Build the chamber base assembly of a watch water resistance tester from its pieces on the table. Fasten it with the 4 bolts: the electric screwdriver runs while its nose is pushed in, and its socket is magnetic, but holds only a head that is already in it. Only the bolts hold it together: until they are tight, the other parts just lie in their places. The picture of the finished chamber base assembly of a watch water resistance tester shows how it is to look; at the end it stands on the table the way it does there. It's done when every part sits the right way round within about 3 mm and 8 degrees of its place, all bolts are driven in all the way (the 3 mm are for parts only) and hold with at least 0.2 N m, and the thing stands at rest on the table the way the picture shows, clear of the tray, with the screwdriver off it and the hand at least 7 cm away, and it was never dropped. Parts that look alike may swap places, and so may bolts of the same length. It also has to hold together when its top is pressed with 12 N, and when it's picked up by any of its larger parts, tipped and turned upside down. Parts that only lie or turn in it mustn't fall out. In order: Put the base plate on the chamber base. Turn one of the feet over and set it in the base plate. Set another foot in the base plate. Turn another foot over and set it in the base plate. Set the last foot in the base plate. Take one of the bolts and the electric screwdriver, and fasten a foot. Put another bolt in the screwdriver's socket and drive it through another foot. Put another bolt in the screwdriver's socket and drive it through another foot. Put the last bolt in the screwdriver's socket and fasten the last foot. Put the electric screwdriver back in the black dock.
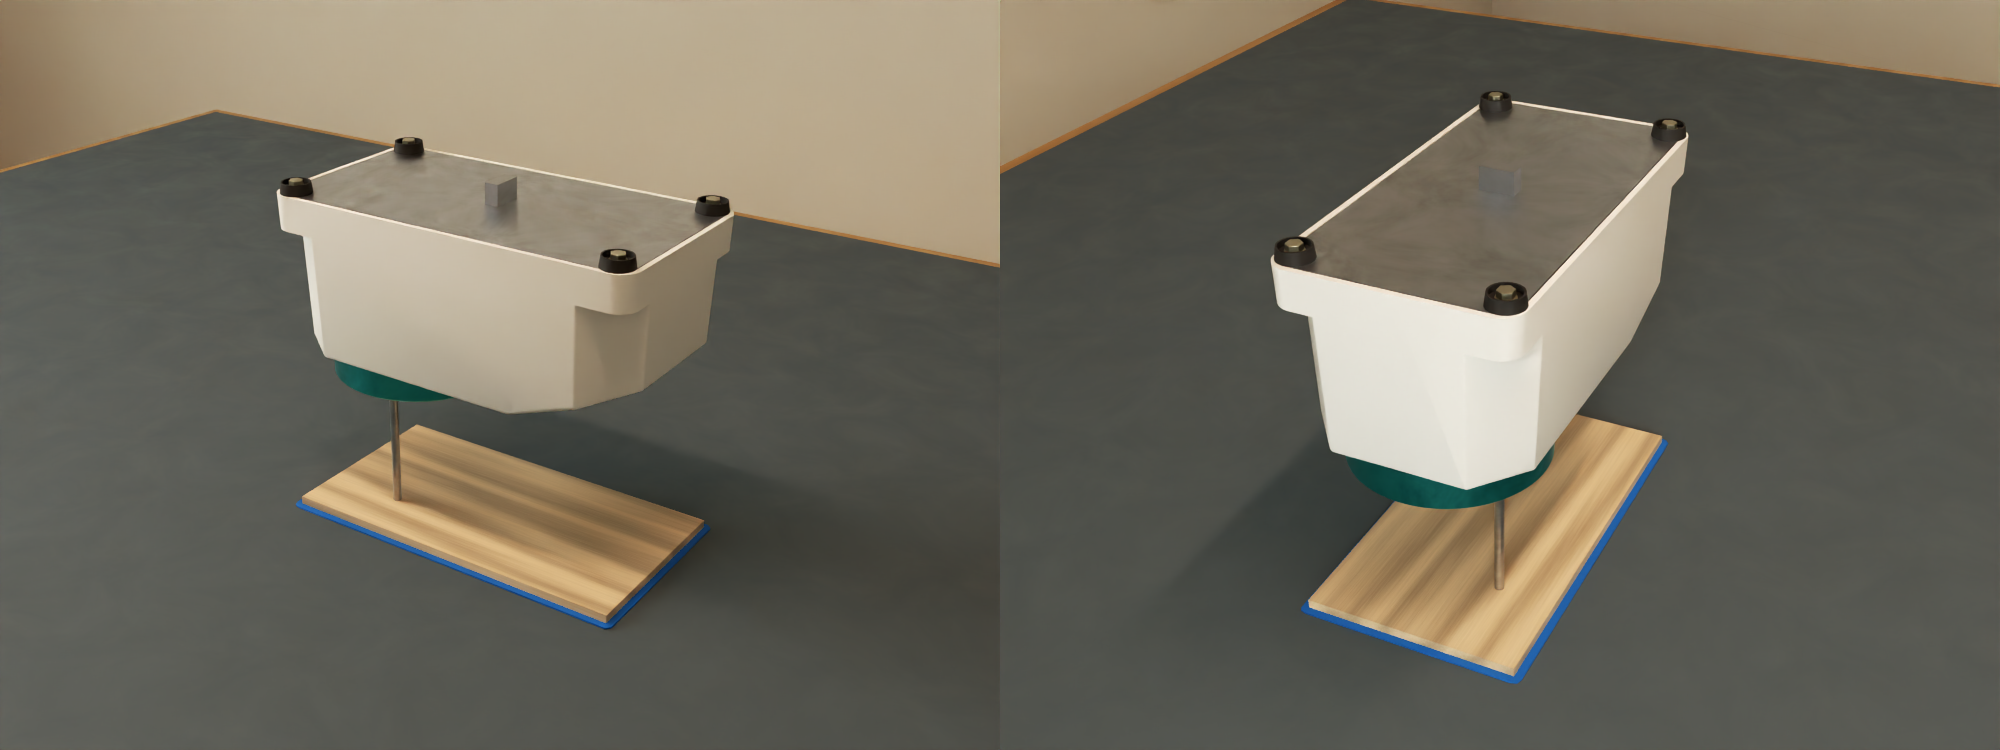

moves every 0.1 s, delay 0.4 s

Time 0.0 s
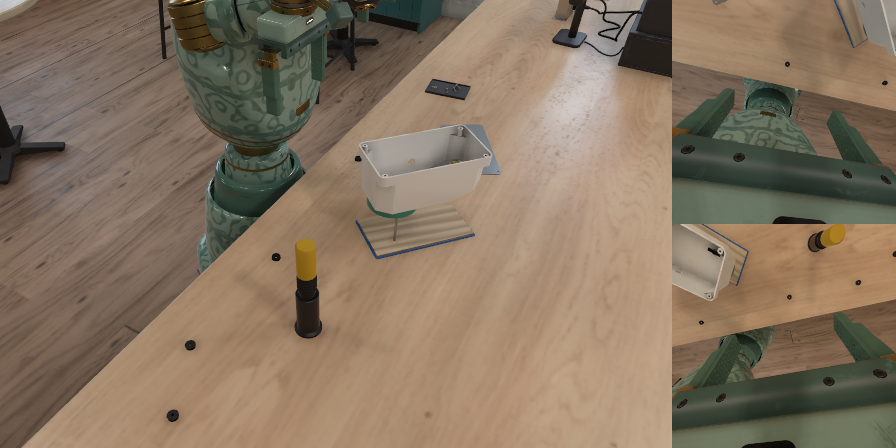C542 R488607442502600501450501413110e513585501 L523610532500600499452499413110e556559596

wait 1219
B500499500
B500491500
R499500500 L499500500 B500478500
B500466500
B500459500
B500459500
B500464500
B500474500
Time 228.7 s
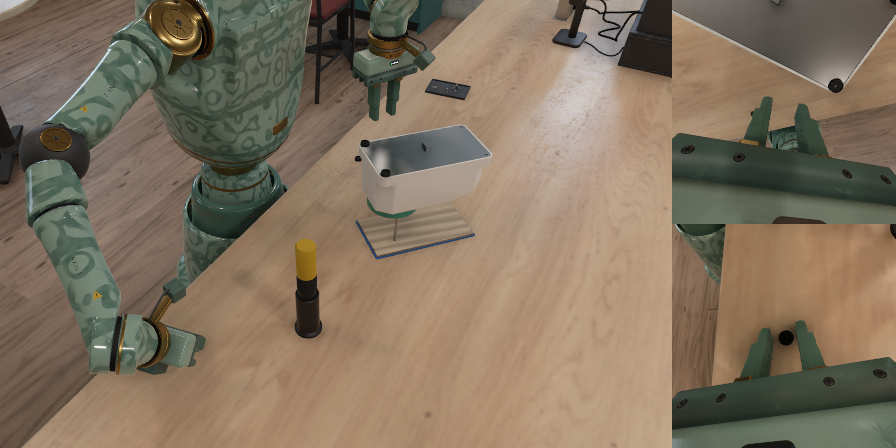C542 R442696396520576562595501469028e401620420 L525643487500600500415500447028e550588555

R500500501500500500500
hold
hold
hold
hold
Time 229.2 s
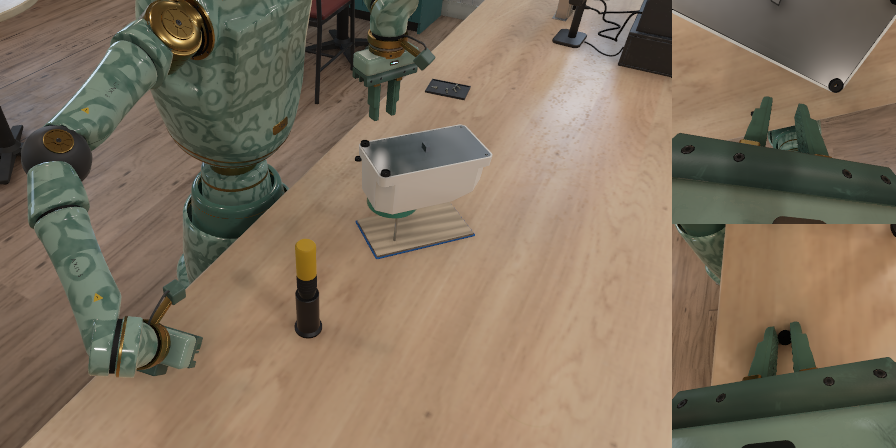C542 R442696396520576563595501468016e402621419 L525643487500600500415500447028e550588555

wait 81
R500497500
R500490500
R503482503499498497500 L499497500499499501500
R509476510499492492500 L498492500496497504500e506504507
R516471516498485486500 L498489499493495508500
R524466522497479479500 L498490497490493512500
R528463527496475474500 L497491496487491515500
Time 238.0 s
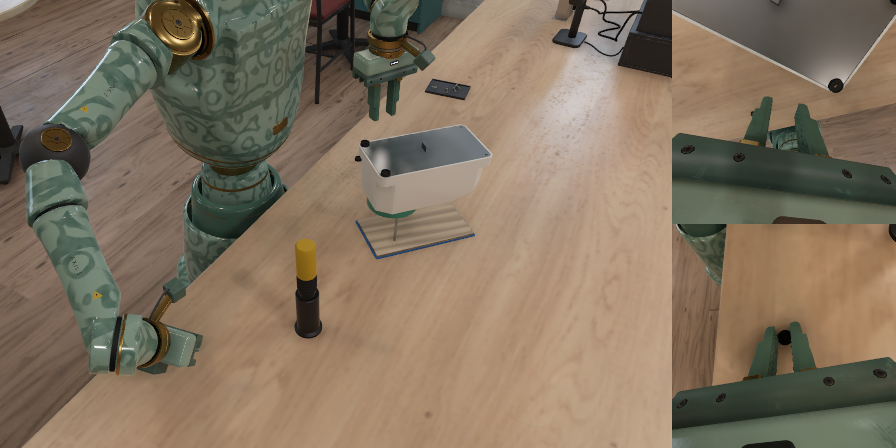C542 R443695396520576562595501469016e401620420 L525643487500600500415500447028e550588555

R529462531495473471500 L496493495487491516500
R528464533495473471500 L497494495487491517500
R529465531495474470500 L497494495487491518500
R530465529494475469500 L497493495488492518500
R531465531494475469500 L496493495489492519500
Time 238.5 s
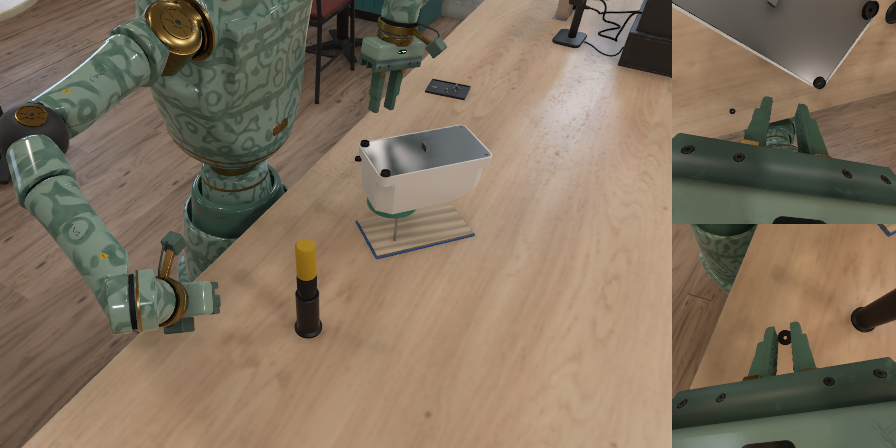C542 R451681404522573564597476494016e395612421 L524639486487598487422481441028e555592563

R531466534493476469500 L496493494489492519500
R532466536493476468500 L497494495489493520500
R531467536492477469500 L497494495490494520500
R530469535492479469500 L496495495491494520500
R530471535492480469500 L496495494491494521500
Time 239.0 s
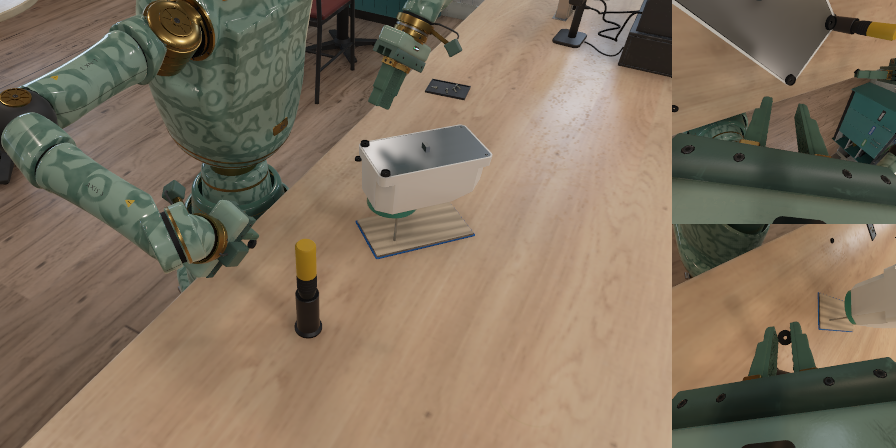C542 R469660422528566569556430544016e393608422 L522635483459581459447442438028e562606574

R532473535492481470500 L495494493490495521500
R533474536492482470500e520507493 L495494492491496521500
R534475537492484472500 L494495492491496521500
R533477537493486475500 L492495491492497521500
R530483535494489480500e528510493 L490497489493498519500
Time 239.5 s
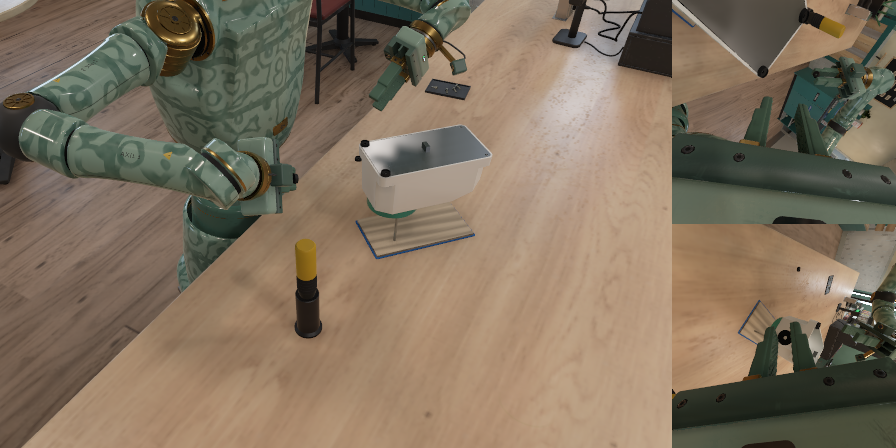C542 R485643441534559573488426566016e396610420 L520633480440552440481417447028e562623581

R526490530496493486500 L489499487494499514500
R519497523498497492500 L488500490497499507500
R513501516 L491500494
L495500497
R502501502
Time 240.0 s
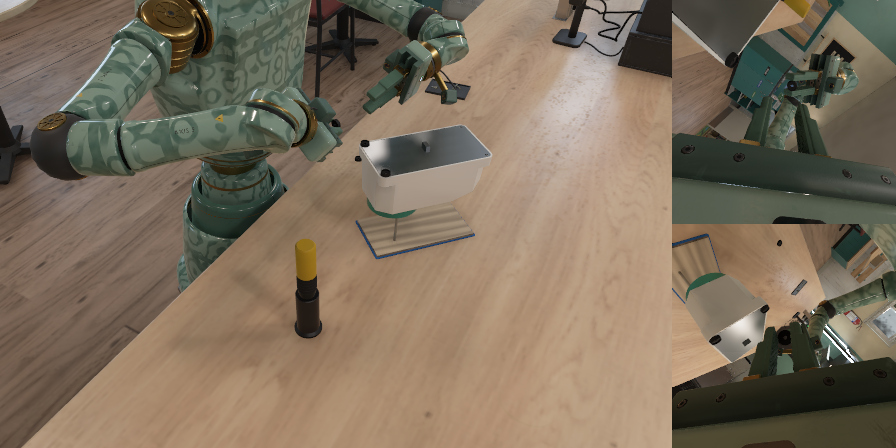C542 R503631461539552576439453564016e410615417 L516630474430517430518410460028e556641582

hold
L499500501
hold
hold
hold
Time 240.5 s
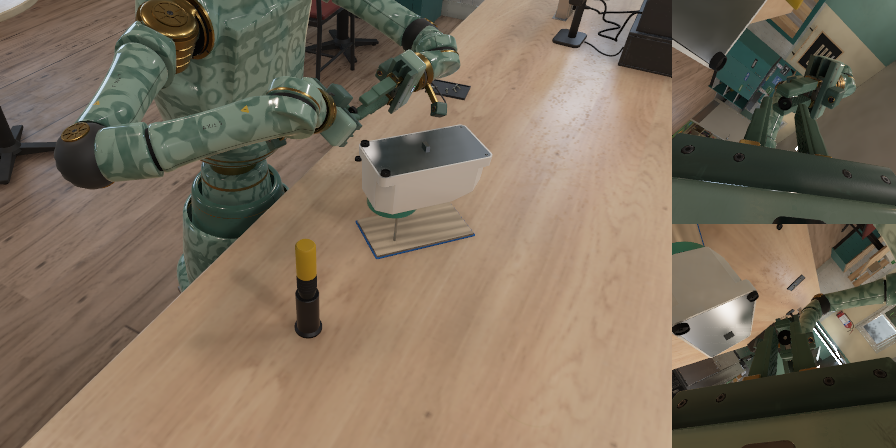C542 R509631468540551576434459563016e416617416 L513630471430511429524410463028e553644579

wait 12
L498499498
L495499496
L494499495
L494499495
L496499496
L497499498
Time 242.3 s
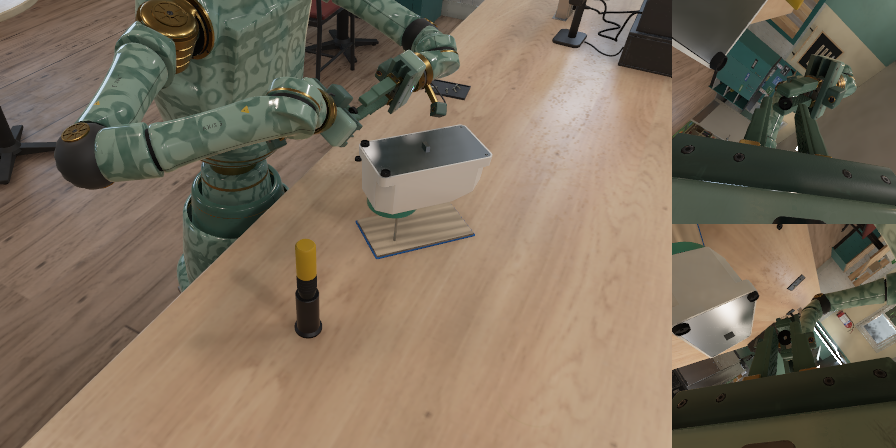C542 R509631468540551576434459563016e416617416 L512630471430511429524410463028e553644579

hold
hold
hold
L500500500500500500472
hold
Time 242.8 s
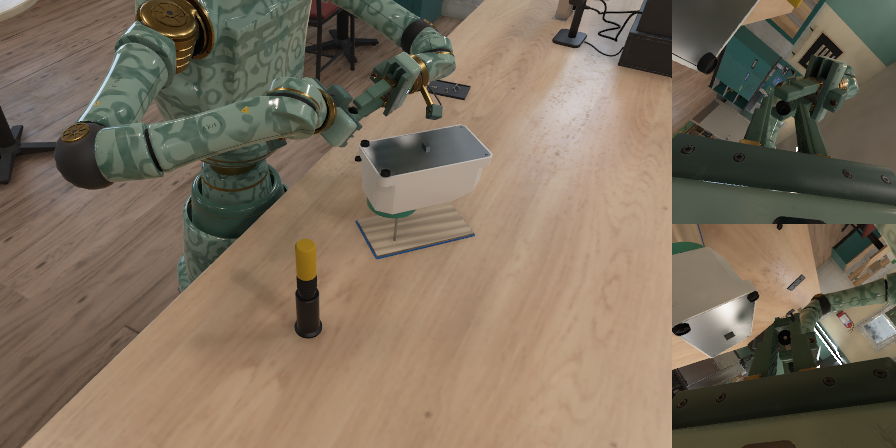C542 R509631468541551576434459563016e416617416 L510630468430511429524410463028e553644576

hold
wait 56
R499499501500500500515
R499499501500500500512
hold
hold
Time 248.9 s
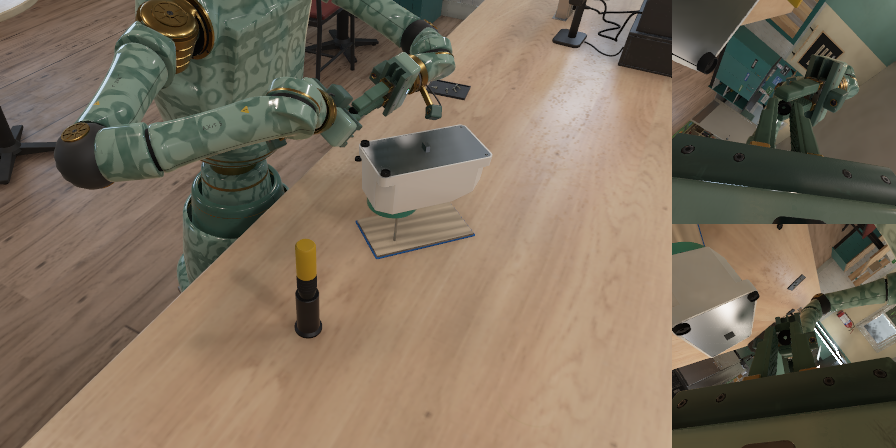C542 R509631468541551576434459563016e416617416 L510630468430511429524410463016e553644576

R499500499 L500499501
R495499494 L505498506500501499500
R491499490499500500500 L511499511502502497500
R491503496495500502500 L519502514506504490500
R494507508491500505500 L524504514510506483500
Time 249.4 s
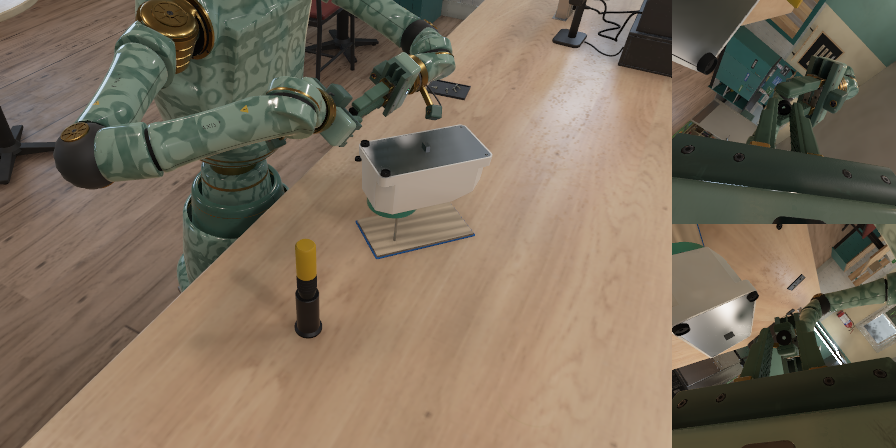C542 R509631468541551576434459563028e416617416 L510630468430511429524410463016e553644576

R499513522487500507500 L528506513512507479500
R502518533484500509500 L528507512513508477500
R506521539483500509500 L528506511513508476500
R508523542482500509500 L528505510513507476500
R508527544482500509500e562497504 L530506510514506476500
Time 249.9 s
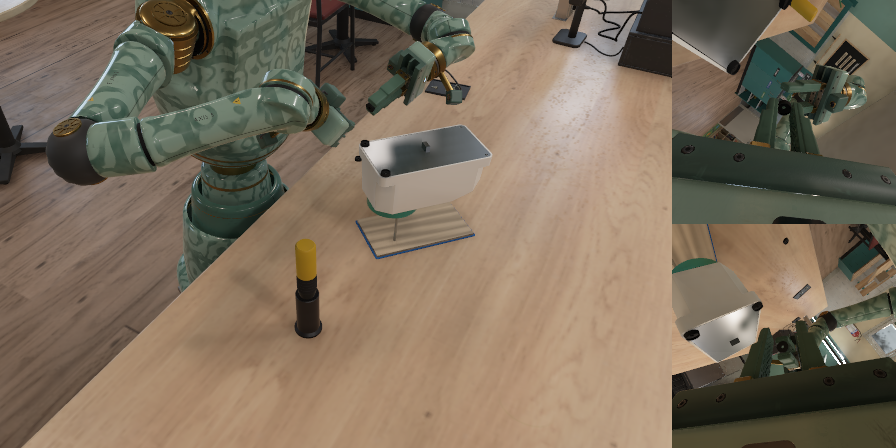C542 R506633468538560571436462567028e414616416 L519631474429530436505412453016e557636579

R507529544483500509500 L531508510514506476500
R507529543484500509500 L531508510514506477500
R509530543484501508500 L531507510514506477500
R509531541485501507500 L532507511514505476500
R507531539486500507500 L533508511514505476500
